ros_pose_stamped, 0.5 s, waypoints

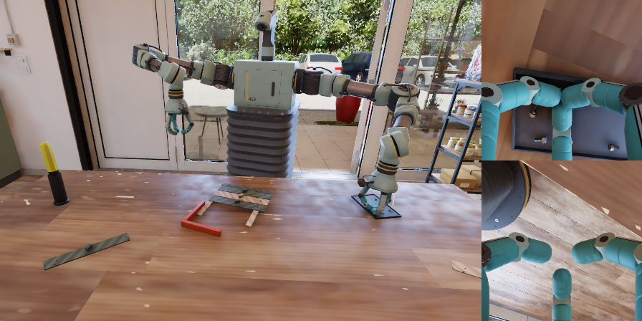R 367 -289 174, 0 0 -100, 28 -96 0, 21, tips 0 -19 133, 16 9 132, -16 10 133. L 440 487 3, 5 -7 -100, -40 -92 4, 2, tips 0 8 133, 9 -5 133, -7 -4 132. Base. Camera 1333 279 511, -88 -27 -38, -30 95 2
right_pose: {position: {x: 0.3667, y: -0.2888, z: 0.1742}, orientation: {x: 0.990, y: 0.141, z: 0.001, w: 0.001}}
right_gripper: {position: 0.0215}
right_thumb: {thumb_x: 0.0000, thumb_y: -0.0186, thumb_z: 0.1330}
right_index: {index_x: 0.0164, index_y: 0.0093, index_z: 0.1321}
right_middle: {middle_x: -0.0161, middle_y: 0.0095, middle_z: 0.1327}
left_pose: {position: {x: 0.4399, y: 0.4872, z: 0.0030}, orientation: {x: 0.978, y: -0.202, z: 0.033, w: 0.029}}
left_gripper: {position: 0.0019}
left_thumb: {thumb_x: 0.0000, thumb_y: 0.0082, thumb_z: 0.1326}
left_index: {index_x: 0.0090, index_y: -0.0049, index_z: 0.1329}
left_middle: {middle_x: -0.0074, middle_y: -0.0041, middle_z: 0.1324}
base: {forward: 0.0000, left: 0.0000, turn_left: 0.000}

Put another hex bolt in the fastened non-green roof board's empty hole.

right_pose: {position: {x: 0.3668, y: -0.2887, z: 0.1743}, orientation: {x: 0.990, y: 0.141, z: 0.001, w: 0.001}}
right_gripper: {position: 0.0220}
right_thumb: {thumb_x: 0.0000, thumb_y: -0.0186, thumb_z: 0.1331}
right_index: {index_x: 0.0163, index_y: 0.0093, index_z: 0.1322}
right_middle: {middle_x: -0.0168, middle_y: 0.0089, middle_z: 0.1326}
left_pose: {position: {x: 0.4400, y: 0.4865, z: 0.0227}, orientation: {x: 0.978, y: -0.202, z: 0.033, w: 0.029}}
left_gripper: {position: 0.0000}
left_thumb: {thumb_x: 0.0000, thumb_y: 0.0071, thumb_z: 0.1319}
left_index: {index_x: 0.0062, index_y: -0.0038, index_z: 0.1311}
left_middle: {middle_x: -0.0074, middle_y: -0.0037, middle_z: 0.1313}
base: {forward: 0.0001, left: -0.0001, turn_left: -0.001}
